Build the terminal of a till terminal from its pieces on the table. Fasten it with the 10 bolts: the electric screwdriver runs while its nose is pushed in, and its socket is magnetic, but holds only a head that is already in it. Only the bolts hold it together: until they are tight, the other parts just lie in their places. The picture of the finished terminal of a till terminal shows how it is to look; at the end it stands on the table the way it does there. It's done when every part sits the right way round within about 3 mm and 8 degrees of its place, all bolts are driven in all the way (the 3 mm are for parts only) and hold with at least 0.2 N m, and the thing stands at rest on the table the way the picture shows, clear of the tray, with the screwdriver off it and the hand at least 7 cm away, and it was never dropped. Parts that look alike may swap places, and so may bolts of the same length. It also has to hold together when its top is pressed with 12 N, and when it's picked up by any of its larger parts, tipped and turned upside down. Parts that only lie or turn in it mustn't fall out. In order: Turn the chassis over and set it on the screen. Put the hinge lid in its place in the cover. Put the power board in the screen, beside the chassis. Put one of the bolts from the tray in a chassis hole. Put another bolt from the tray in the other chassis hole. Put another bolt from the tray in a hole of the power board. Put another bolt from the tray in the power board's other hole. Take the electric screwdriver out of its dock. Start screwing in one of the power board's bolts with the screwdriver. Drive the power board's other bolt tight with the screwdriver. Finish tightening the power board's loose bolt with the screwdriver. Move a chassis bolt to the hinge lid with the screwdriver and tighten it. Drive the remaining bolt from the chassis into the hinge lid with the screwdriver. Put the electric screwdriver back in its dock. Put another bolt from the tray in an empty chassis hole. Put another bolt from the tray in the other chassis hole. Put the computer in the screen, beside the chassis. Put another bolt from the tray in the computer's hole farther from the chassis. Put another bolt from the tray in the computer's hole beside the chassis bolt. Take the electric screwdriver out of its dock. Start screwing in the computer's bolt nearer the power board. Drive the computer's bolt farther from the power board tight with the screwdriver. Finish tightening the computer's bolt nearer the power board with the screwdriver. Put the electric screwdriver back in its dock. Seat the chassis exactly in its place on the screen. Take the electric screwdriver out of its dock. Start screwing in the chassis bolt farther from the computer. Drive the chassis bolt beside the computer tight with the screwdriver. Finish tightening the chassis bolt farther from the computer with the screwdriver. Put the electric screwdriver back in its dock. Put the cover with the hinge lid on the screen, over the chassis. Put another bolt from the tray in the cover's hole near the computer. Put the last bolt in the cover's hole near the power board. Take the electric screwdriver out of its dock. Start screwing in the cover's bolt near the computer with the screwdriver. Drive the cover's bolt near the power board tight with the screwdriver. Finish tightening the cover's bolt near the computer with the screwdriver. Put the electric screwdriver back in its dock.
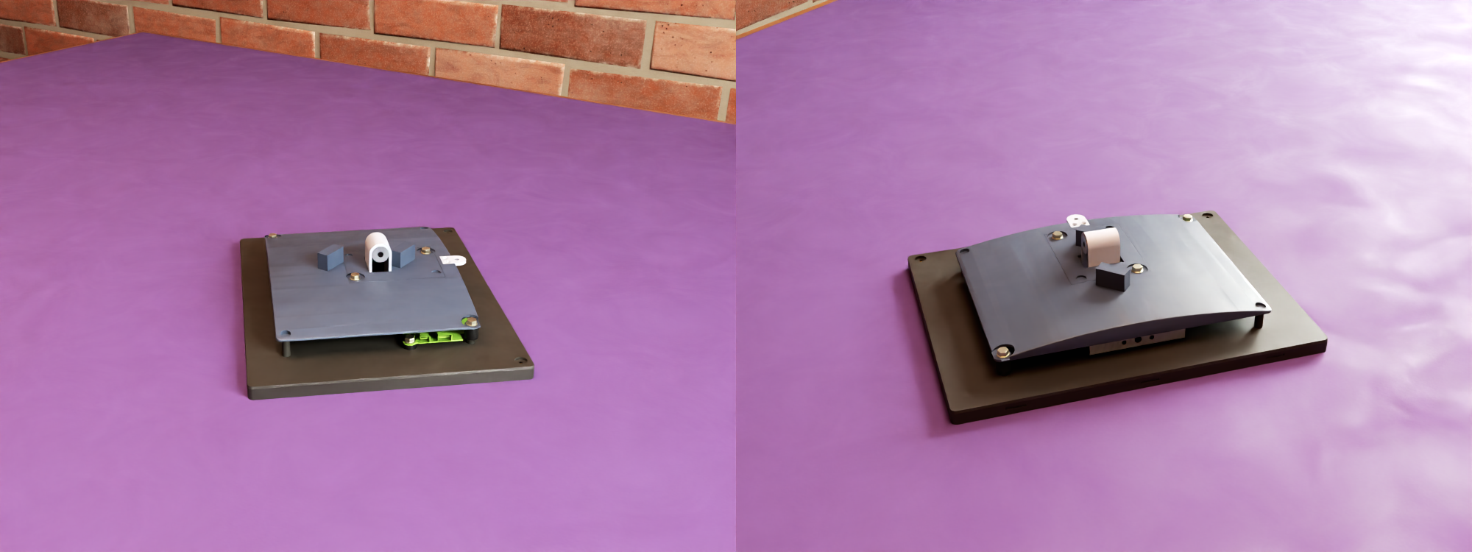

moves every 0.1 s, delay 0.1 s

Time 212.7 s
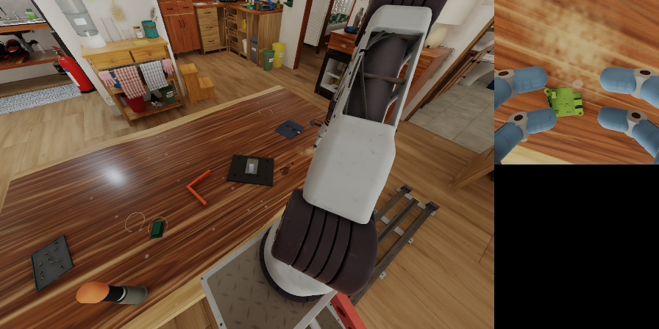C550 R594651406500600501550499587045t518468632i518529630m482529630r482471630e568514354 E466550

R507516484
R503518490500499500500
R501516495
R500510499
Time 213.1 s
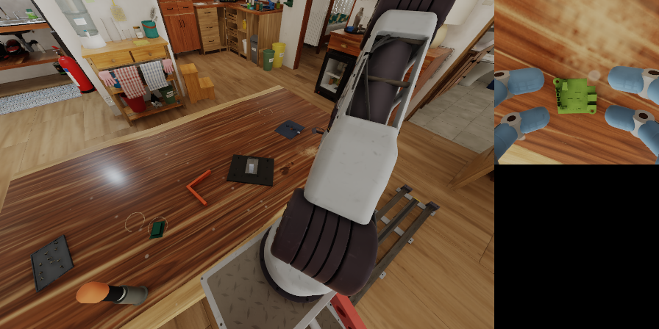C550 R596658401500600501547500588048t518468631i518532630m482532631r482468630e571517355 E466550

hold
hold
hold
R500500500
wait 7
R500501500
R501503500
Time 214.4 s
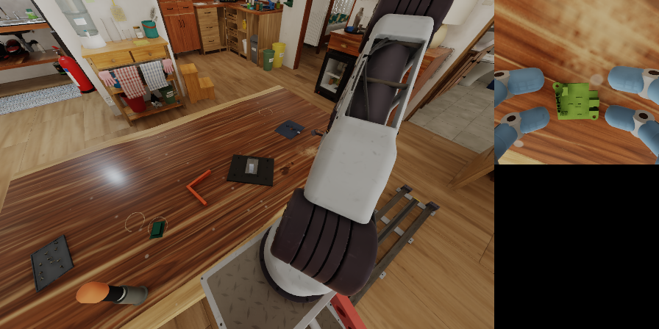C550 R596659401500600500547500588048t518468631i518532630m482532631r482468630e571518355 E466550

R501504500
R501506500
R500506500
R500505500
